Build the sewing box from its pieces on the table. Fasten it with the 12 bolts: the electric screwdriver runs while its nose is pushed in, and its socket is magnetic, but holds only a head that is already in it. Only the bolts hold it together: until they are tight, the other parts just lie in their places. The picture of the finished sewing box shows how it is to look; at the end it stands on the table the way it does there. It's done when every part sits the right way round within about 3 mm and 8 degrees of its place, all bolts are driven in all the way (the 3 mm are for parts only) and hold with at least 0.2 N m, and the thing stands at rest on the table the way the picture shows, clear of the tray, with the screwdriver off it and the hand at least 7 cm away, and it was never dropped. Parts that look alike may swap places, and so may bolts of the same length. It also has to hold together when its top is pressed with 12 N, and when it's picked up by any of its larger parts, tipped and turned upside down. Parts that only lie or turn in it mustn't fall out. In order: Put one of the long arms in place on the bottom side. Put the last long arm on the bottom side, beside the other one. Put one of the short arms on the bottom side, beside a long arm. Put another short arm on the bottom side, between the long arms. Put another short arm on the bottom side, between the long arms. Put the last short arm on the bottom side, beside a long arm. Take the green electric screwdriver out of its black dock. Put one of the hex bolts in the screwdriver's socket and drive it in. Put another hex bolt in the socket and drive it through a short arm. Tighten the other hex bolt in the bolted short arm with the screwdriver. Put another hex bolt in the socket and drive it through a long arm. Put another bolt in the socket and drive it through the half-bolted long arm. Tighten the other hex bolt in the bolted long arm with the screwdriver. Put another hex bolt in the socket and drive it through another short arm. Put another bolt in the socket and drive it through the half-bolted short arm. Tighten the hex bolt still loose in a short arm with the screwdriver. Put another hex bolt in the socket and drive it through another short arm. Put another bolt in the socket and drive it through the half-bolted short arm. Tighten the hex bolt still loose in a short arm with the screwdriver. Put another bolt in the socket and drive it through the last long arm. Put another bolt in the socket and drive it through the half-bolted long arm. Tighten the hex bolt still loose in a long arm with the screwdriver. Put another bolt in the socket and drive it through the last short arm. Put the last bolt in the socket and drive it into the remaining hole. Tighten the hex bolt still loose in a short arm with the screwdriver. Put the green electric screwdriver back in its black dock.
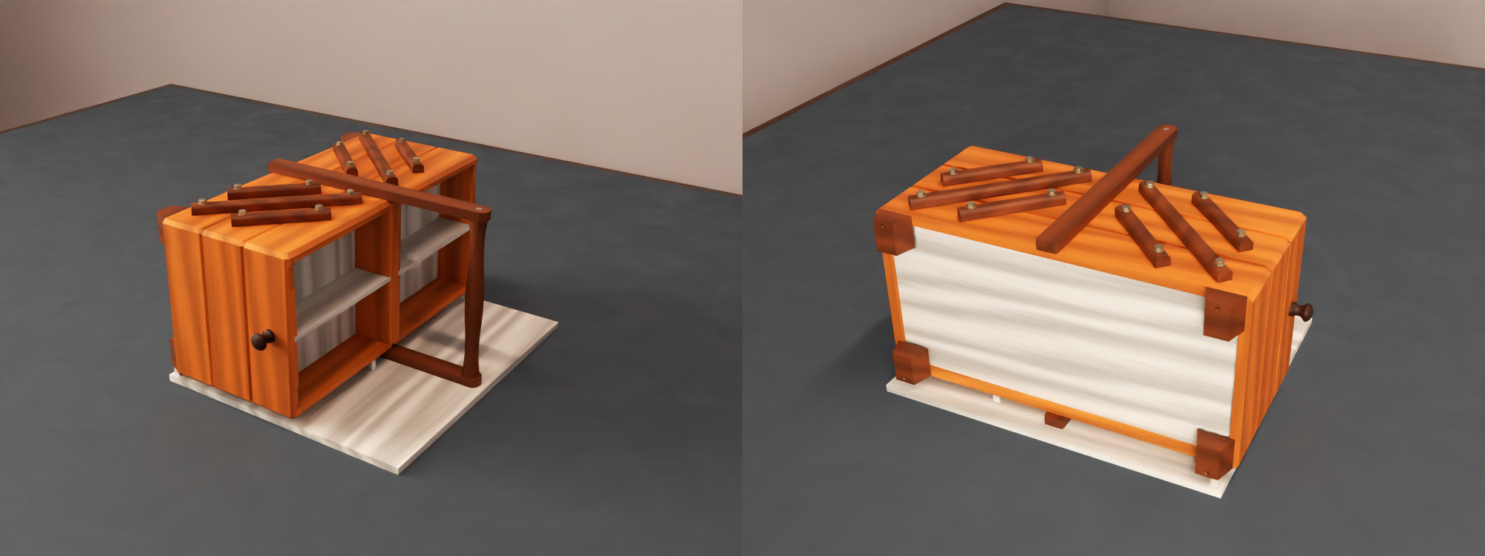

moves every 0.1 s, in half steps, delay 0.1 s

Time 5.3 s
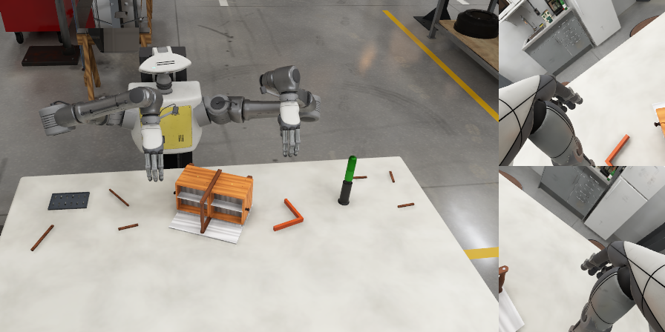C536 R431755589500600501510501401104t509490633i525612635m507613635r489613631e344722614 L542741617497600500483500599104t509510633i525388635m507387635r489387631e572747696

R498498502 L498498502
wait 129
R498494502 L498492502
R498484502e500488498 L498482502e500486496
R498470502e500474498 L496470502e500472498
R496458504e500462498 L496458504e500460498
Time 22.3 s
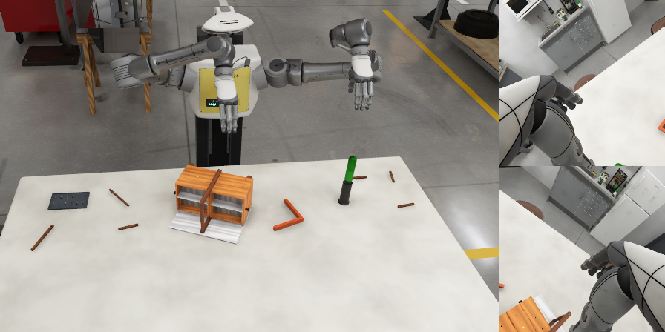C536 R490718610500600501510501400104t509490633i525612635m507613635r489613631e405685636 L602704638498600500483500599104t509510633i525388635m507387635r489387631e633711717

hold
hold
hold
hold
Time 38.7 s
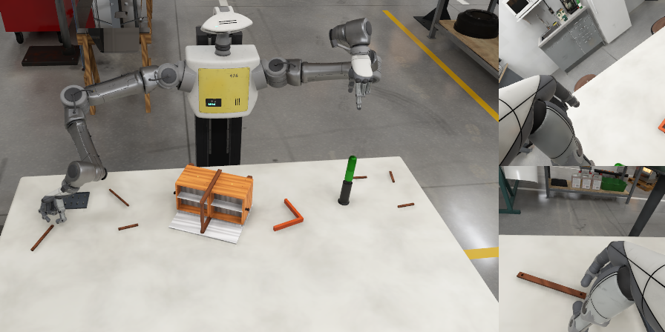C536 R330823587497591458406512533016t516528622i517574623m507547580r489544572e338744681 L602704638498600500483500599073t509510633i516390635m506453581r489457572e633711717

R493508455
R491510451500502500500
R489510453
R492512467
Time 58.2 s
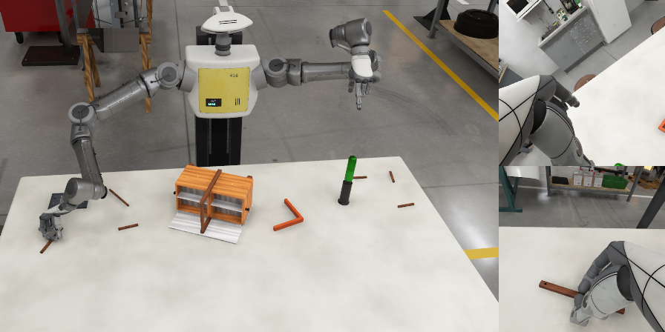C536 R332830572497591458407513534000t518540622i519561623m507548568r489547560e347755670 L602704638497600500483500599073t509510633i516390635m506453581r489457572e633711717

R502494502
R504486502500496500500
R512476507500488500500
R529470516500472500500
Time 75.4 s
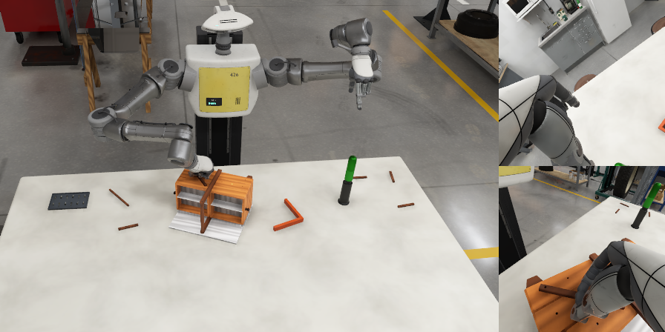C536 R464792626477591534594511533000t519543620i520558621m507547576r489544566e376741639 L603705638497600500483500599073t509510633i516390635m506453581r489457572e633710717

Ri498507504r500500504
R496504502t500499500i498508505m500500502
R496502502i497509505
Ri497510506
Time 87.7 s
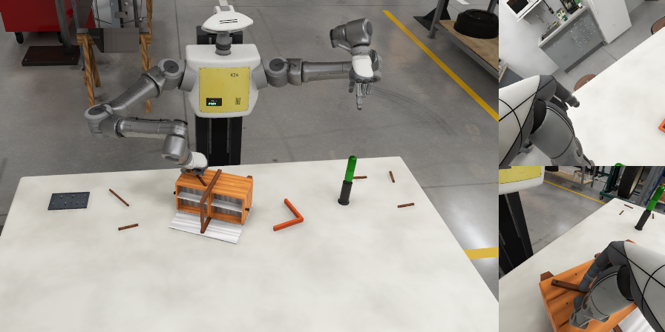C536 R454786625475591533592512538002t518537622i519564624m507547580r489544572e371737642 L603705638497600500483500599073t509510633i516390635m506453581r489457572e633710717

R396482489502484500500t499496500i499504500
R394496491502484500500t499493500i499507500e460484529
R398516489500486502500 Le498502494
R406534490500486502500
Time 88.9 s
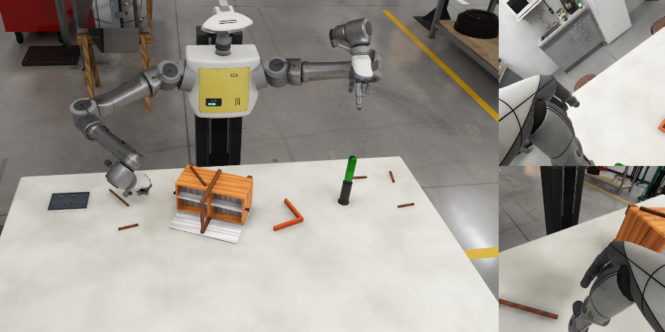C536 R398817619467591525577511562012t516531622i518571624m507547581r489544572e354744658 L602704638497600500483500599073t509510633i516390635m506453581r489457572e633710717

R456552499498492502500
R474530502
R488512503
hold
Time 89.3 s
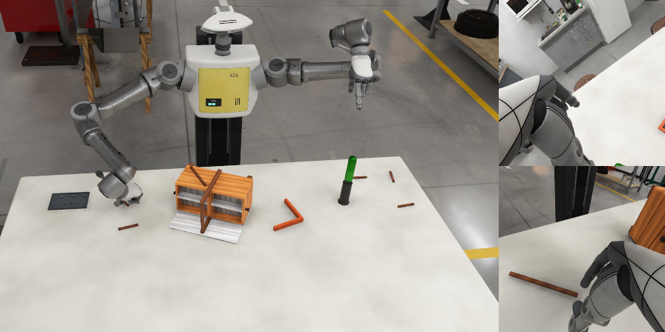C536 R392823619466591524576512564012t516531622i518571624m507547581r489544572e353748659 L602704638497600500483500599073t509510633i516390635m506453581r489457572e633710717

hold
hold
hold
hold
hold
R500500502
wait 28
R500498504t500498500i500502500
R495500510502500498500t499495500i499505499
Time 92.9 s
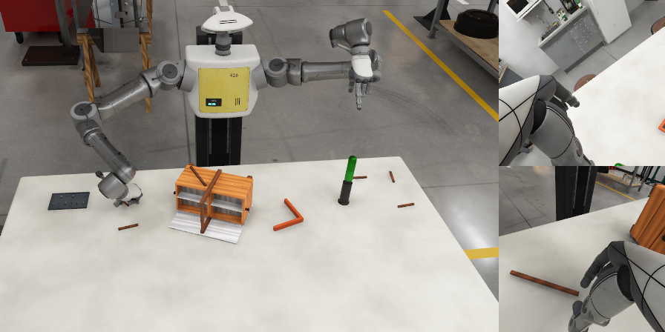C536 R392823619466591523576512564013t516530622i518571624m507547581r489544572e353748659 L602704638497600500483500599073t509510633i516390635m506453581r489457572e633710717

R491504519502502496500
R484506531504504494500
R477508541506504494500i500501500
R475510544507504492500
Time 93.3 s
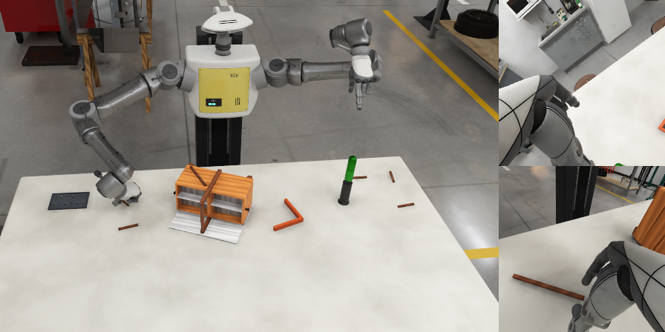C536 R390824625470591527577507563019t516526622i517576623m507547581r489544572e349747664 L602704638497600500483500599073t509510633i516390635m506453581r489457572e633710717

R473510542507504492500
R475512540507504492500
R479514539507504492500
R488516527e493498512
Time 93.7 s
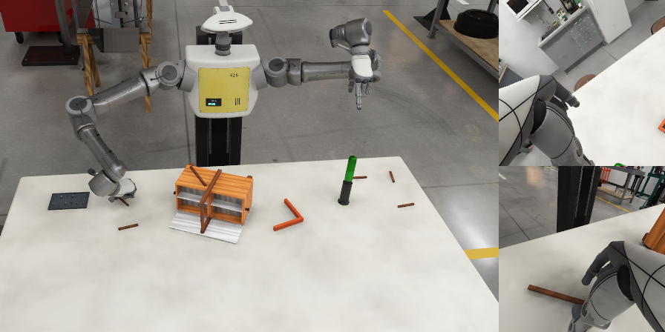C536 R385827634476591532579500561020t516526622i517576623m507547581r489544572e345747670 L602704638497600500483500599073t509510633i516390635m506453581r489457572e633710717

R493514512502502498500
R498512504
R502508502
R506502506
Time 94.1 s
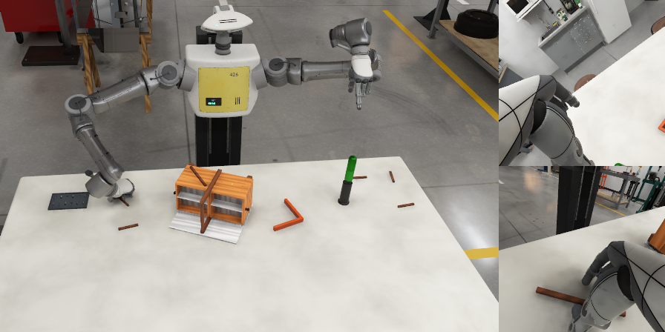C536 R384830636477591534580498560020t516526622i517576623m507547581r489544572e345747670 L602704638497600500483500599073t509510633i516390635m506453581r489457572e633710718

R509498511
R509496511
R507494511
R507494511
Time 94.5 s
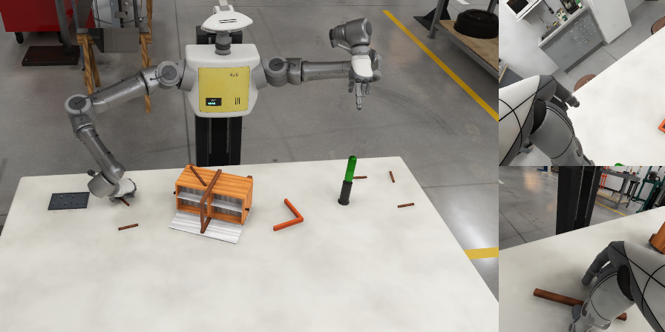C536 R386830637477591533580498560020t516525622i517576623m507547581r489544572e344747671 L602704638497600500483500599073t509510633i516390635m506453581r489457572e633710718

R507494509
R507494509
R509494509
R509496509
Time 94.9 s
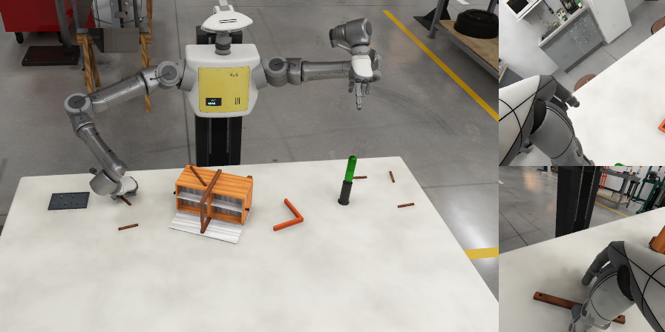C536 R388829639477591533580498560020t516525622i517576623m507547581r489544572e343746672 L602704638497600500483500599073t509510633i516390635m506453581r489457572e633710718

R505496508
R502492504
R502488500t500503500i500498500
R505482490498498502500t501505500i501495500
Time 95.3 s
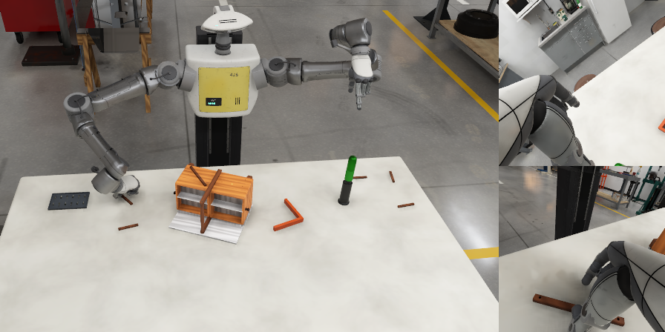C536 R389828640477591533580498560020t516525622i517576623m507547581r489544572e343745672 L602704638497600500483500599073t509510633i516390635m506453581r489457572e633710718

R508480476496498504500
R513484459493496508500t500503499i500498499m500500499r500500499
R516488445493494510500t500506498i500495498m500500497r500500497
R518488441491494509500t500506498i500494498m500500496
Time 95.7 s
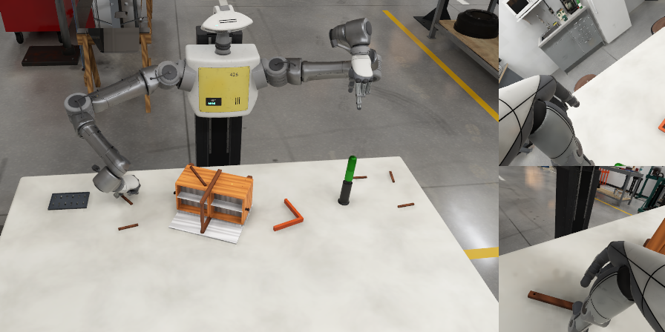C536 R391824632472591529578504562013t516530622i518572623m507547580r489544571e347746666 L602704638498600500483500599073t509510633i516390635m506453581r489457572e633710718

R518490447491496509500t500505499i501495499r500500497
R515492461493496508500t499497502i499502502m500500502r500500502
R508494476496496504500i499504502m500500502
R503496490t499496501m500500502
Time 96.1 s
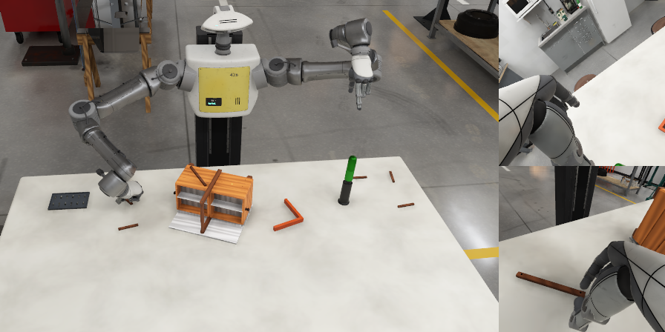C536 R393823622466591524576511564008t517534622i518569623m507547578r489544569e352748660 L603704638498600500483500599073t509510633i516390635m506453581r489457572e633710718

R500498500498500502500m500500502
hold
hold
hold
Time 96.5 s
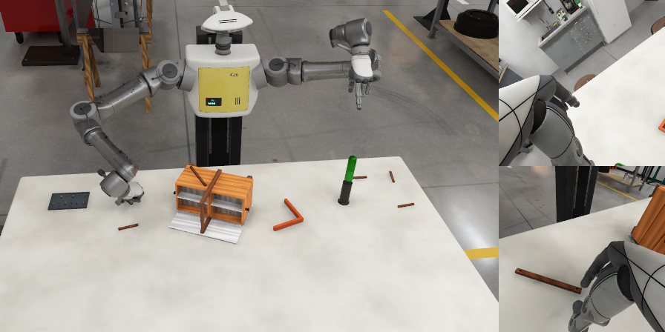C536 R394823621465591523575512564012t516531622i518571624m507546580r489544571e352747660 L602704638497600500483500599073t509510633i516390635m506453581r489457572e633710718

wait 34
R498500506t500503500i500496500
R493502514t500502500i500497499m500501499
R484508527t500505499i501494498m500500497r500500497
R475512544t500506499i501494498m500500496
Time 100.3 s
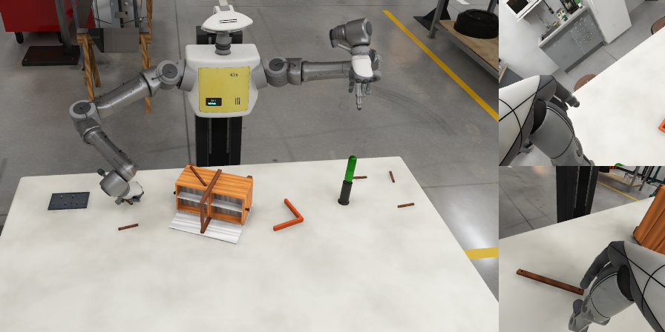C536 R392824623465591523575512564008t517533622i518568623m507547579r489544571e350747663 L603705638497600500483500599073t509510633i516390635m506453581r489457572e633710718

R472514554r500500497
R472516556t500504499i500496499m500500497r500500497e472484534
R477516545t499497501i499503502m500500502r500500503
R484518529
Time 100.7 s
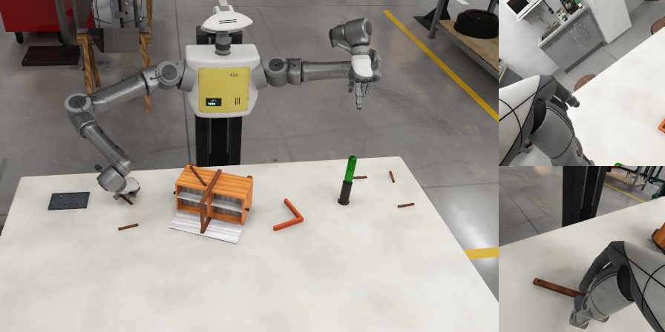C536 R386828635465591523575513564003t517537621i519565623m507546576r489544569e344744670 L602704638497600500483500599073t509510633i516390635m506453581r489457572e633711717

R493516516
R497510508m500500502
R500504502m500501502
hold
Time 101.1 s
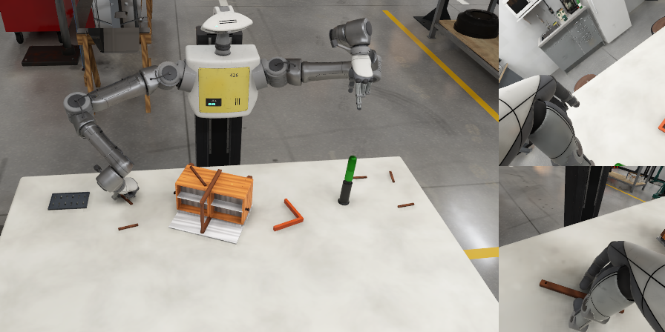C536 R385830636465591523575512564006t517534622i518567624m507546579r489544571e343745671 L602704638497600500483500599073t509510633i516390635m506453581r489457572e633710717

hold
R500498502
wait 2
R500500502
hold
R500502502
hold
R500502502
Rt500503500i500498500
Rt500502500i500499500
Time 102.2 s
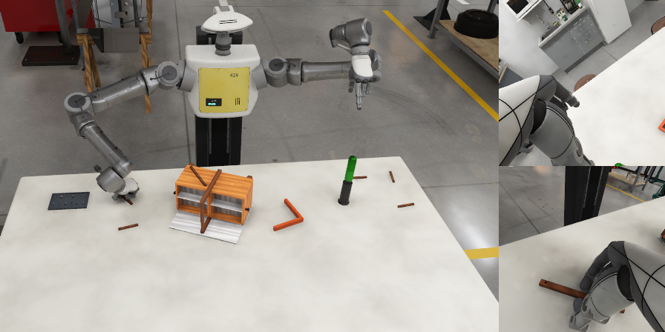C536 R385831636465591523575512564005t517535622i518566623m507547580r489544571e344745671 L603704638497600500483500599073t509510633i516390635m506453581r489457572e633710717

Rt501505499i501496499m500500498r500500498
Rt500506498i501494498m500500496r500500497
Rt500505498r500500497
R500500502t500504499i500496499m500500497r500500497
R500500502t500502500m500500497r500500497
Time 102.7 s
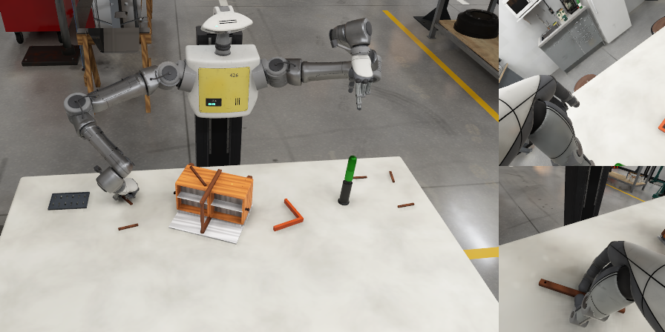C536 R385831636465591523575512564000t518540621i519561622m507547576r489544568e344745671 L602704638497600500483500599073t509510633i516390635m506453581r489457572e633710717

Rt500503500m500500497r500500497
Ri501497499m500500497r500500497
Rt500504499m500500497r500501497
R500502502t500504499i501496499m500500497r500501497
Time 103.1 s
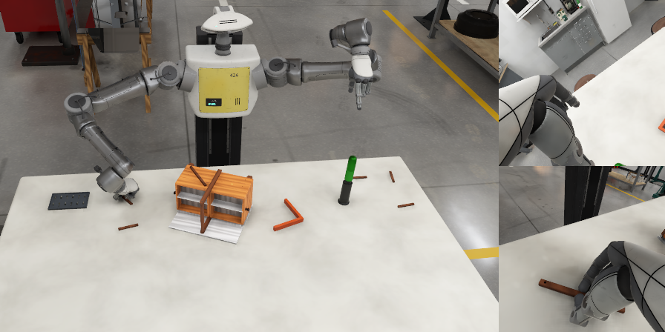C536 R385831636465591523575512564000t518540621i519561622m507547572r489544564e344745671 L603704638497600500483500599073t509510633i516390635m506453581r489457572e633710717

Rt500504499i500496499m500500497r500501497
Rt500504499m500501497r500501498
R498502502t500504499
Rm500501499r500501499
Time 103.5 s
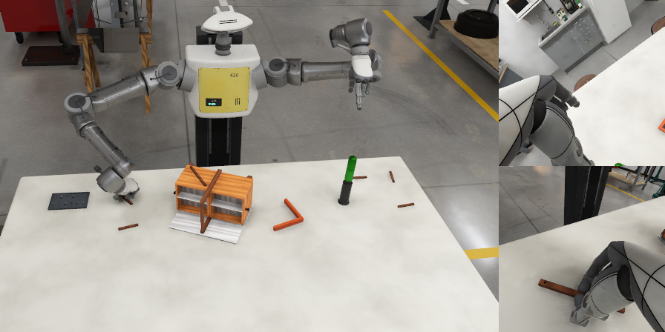C536 R385831636465591523575512564000t518540622i519561623m507548568r489546560e344745671 L603704638497600500483500599073t509510633i516390635m506453581r489457572e633710717

Rt500504499
hold
Rt500504499
Rt500504499
Rt500504499
Rt500504499
Rt500504499e503558520
Rt500504499
Rt500505498
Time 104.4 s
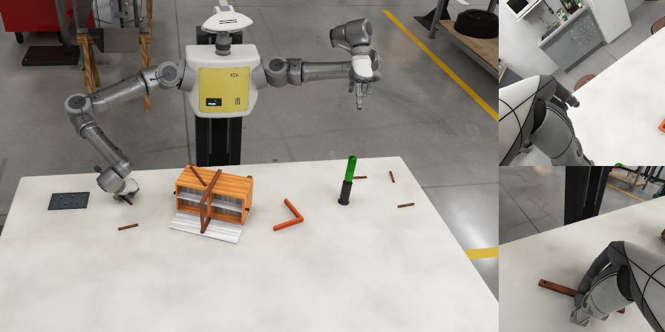C536 R385831636466591523576512564000t518540622i519560623m507548568r489546560e344752674 L603704638497600500483500599073t509510633i516390635m506453581r489457572e633710718

R498500502500500500500t500505498
R500498502
R502490502t500505498
R506478500500504500500t500505498
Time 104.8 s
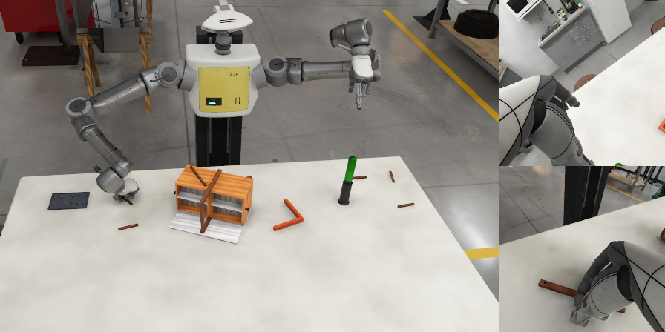C536 R386830636466591523576512564000t518540622i519561623m507548568r489546560e343752674 L602704638497600500483500599073t509510633i516390635m506453581r489457572e633710718

R524460498500512500500t500505498i501496498
R545446493500520500500t500505498
R559436488500528500500t500505498
R567434486500532500500
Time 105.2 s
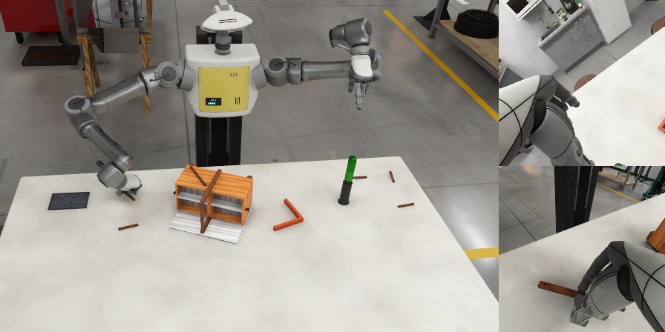C536 R392821635468591527582512556000t518540622i519561623m507548568r489546560e343748673 L602704638498600500483500599073t509510633i516390635m506453581r489457572e633710718

R569432486500534500500t500505499
R567430490500536498500t500505499
R567430492500536498500
R569432490500534498500t500505498i500495498
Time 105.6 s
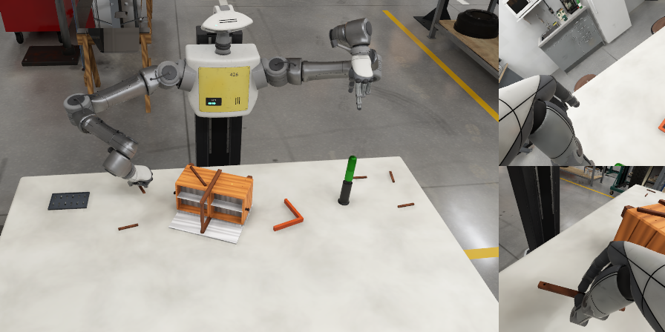C536 R410805632477591535595513530000t518541622i519561623m507548568r489546560e344743670 L602704638498600500483500599073t509510633i516390635m506453581r489457572e633710718

R569432488500534498500t500505498
R569430488500536498500t500505498e507474482
R569432486500536498500t500505498
R571436487500536498500t500505498
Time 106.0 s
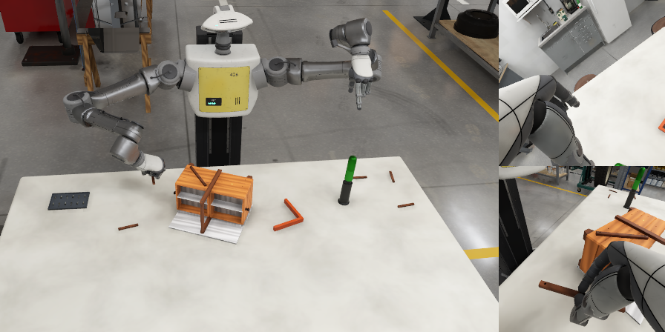C536 R423792629485591539599513508000t518541622i519561623m507548568r489546560e346738666 L603705638497600500483500599073t509510633i516390635m506453581r489457572e633711717

R577446485500540498500t500505498
R585460486500544498500t500505498
R589474486500546498500t500505498
R589484486498548498500t500505498
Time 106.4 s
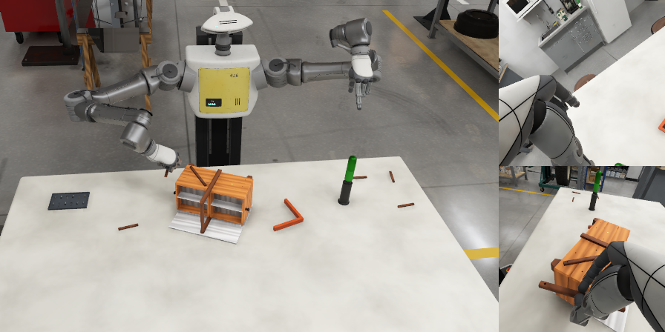C536 R441781625498591542597513478000t518541622i519561623m507548568r489546560e350737661 L603704638498600500483500599073t509510633i516390635m506453581r489457572e633711717

R593492484498548498500t500505498
R595498484498548498500t500505498
R595500484498548498500t500505498
R597500486498548498500t500505498
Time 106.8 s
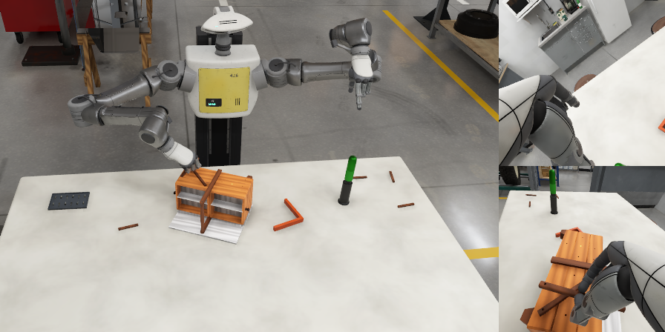C536 R464780621514590540581514442000t518541622i519561623m507548568r489546560e357739654 L603704638498600500483500599073t509510633i516390635m506453581r489457572e633711717

R599502486496548498500t500505498i501494498
R597504484496548498500t500505498
R593514486498546498500t500505498
R585522488498542498500t500506498
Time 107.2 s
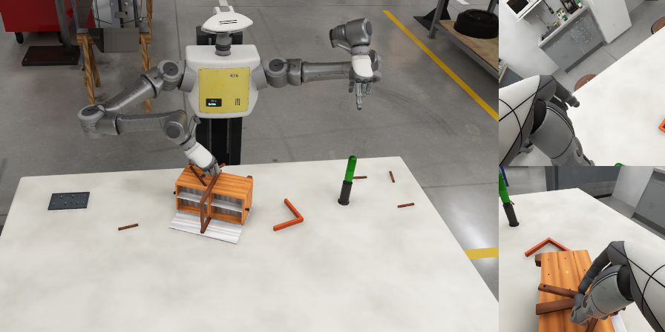C536 R483781617525591534559513420000t518541622i519560624m507548568r489546560e371747643 L603704638498600500483500599073t509510633i516390635m506453581r489457572e633711717

R567528492496534498500t500506498
R544530495496522498500t500505498
R522524497498512500500t500505498i501495497
R504514500t500505498
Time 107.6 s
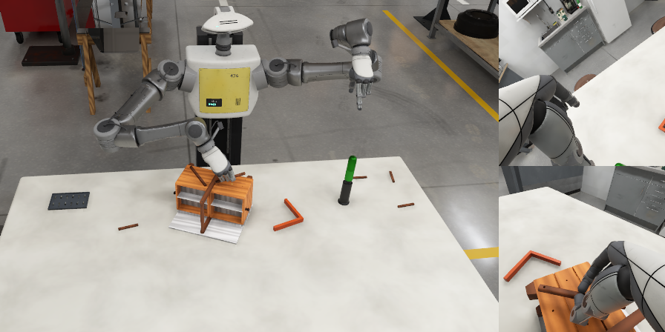C536 R496788615532591527540513409000t518541622i519560624m507548568r489546560e382755639 L603705638497600500483500599073t509510633i516390635m506453581r489457572e633711717

Rt500505498
Rt500505498
Rt500505498
Rt500505498
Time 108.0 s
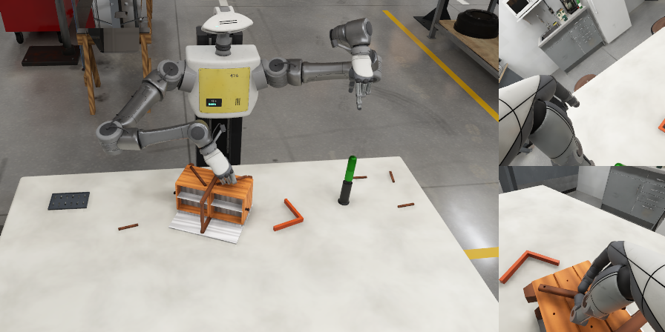C536 R496788615532591527540512409000t518541622i519560623m507548568r489546560e382756639 L603705638497600500483500599073t509510633i516390635m506453581r489457572e633711717

Rt500505498
Rt500505498
Rt500505498
Rt500505498
Rt500505498
Rt500505498
Rt500505498
Rt500505498
Rt500505498
Rt500505498
Rt500505498
R498500504500504500500t500505498
R498504504500508500500t500505498
R498510504500510498500t500505498
R498512504500508500500t500505498
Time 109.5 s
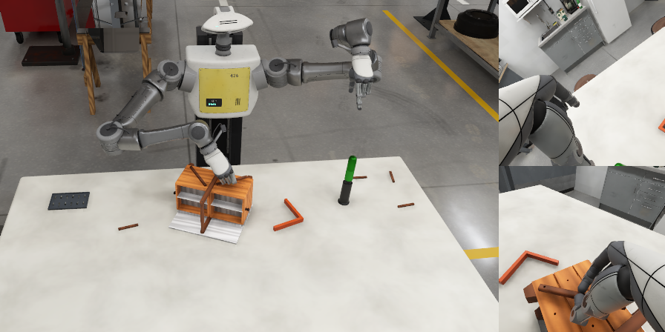C536 R497789615534591525537512408000t518541622i519560623m507548568r489546560e382757639 L603705638497600500483500599073t509510633i516390635m506453581r489457572e633711717

R498512504500506500500t500505498
R498510504t500505498
R498506502t500505498
R498504502t500505498
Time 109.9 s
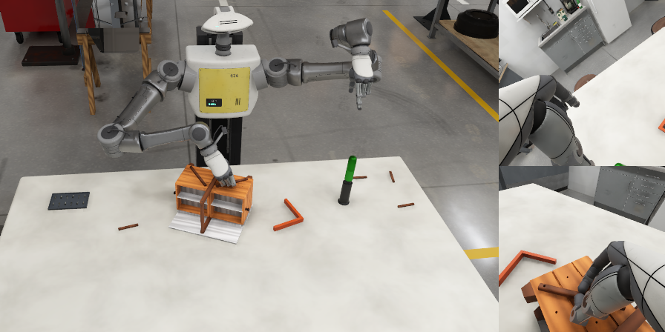C536 R496792615535591524533513407000t518541622i519560623m507548568r489546560e382759640 L603705638497600500483500599073t509510633i516390635m506453581r489457572e633711717

Rt500502499i501498499
R498500502t500499500i500501500
hold
Rt500499500
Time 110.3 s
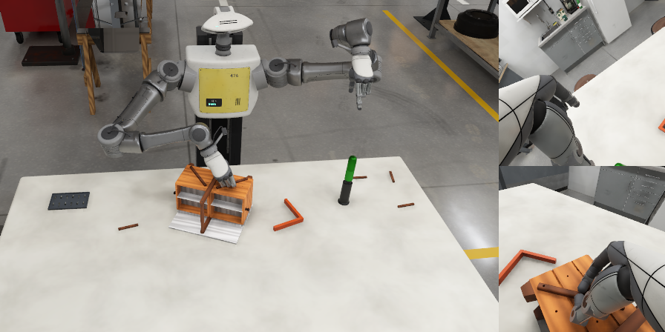C536 R496792615535591524533512407000t518540622i520560623m507548568r489546560e382760640 L603705638497600500483500599073t509510633i516390635m506453581r489457572e633711717

Rt500499500i500502500
R498496502t500499500
Rt500499500
Rm500499502r500499502
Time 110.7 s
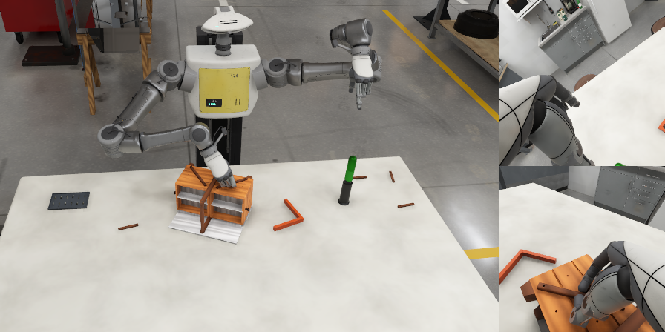C536 R496792615535591525533513407000t518539622i519562623m507548568r489546560e382760640 L603705638497600500483500599073t509510633i516390635m506453581r489457572e633711717

Rt500499500m500499506r500499506
Rm500498508r500497507
Rm500499508r500498507
Rm500500506r500499505
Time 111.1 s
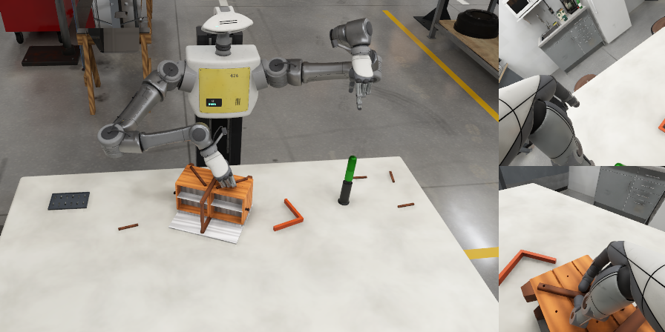C536 R496792615535591525533513407000t518538622i519563623m507546575r489544566e382760640 L603705638497600500483500599073t509510633i516390635m506453581r489457572e633711717

hold
Rr500500502
Rm499500501
hold
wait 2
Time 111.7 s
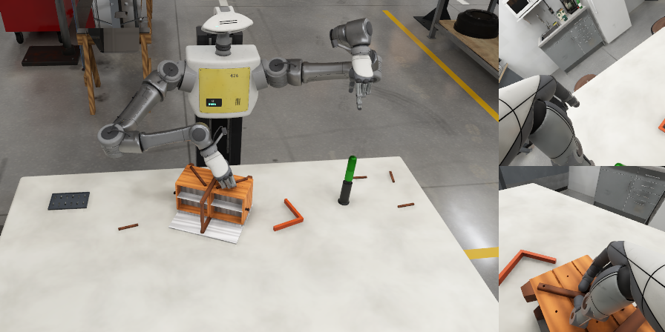C536 R496792615535591525533513407000t518538622i519563623m506547580r489543571e382760640 L603705638497600500483500599073t509510633i516390635m506453581r489457572e633711717

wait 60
R498496502
R496492502
R494486502
R488480499
R466474494
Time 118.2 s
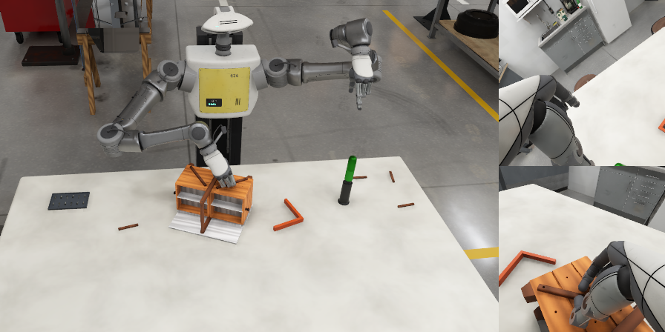C536 R495789615535591524533512407000t518538622i519563623m506547580r489543571e381758640 L603705638497600500483500599073t509510633i516390635m506453581r489457572e633711717

R443470490
R421468483
R407468478500502500500t500498500i499503500
R399474479t499494500i498506500e420450551
